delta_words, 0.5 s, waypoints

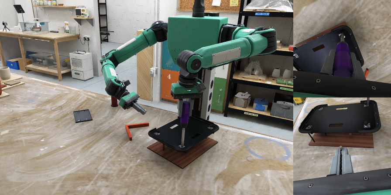R -12 525 1086, 77 45 -45, -51 1 -86, 2. L 152 409 838, -1 100 4, -99 0 -17, 29. Base. Camera 650, 0 38 92, 100 -1 0

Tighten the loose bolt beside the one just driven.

R right 0 open 2 L right 1 down 1 ccw 2 close 29 B500500500
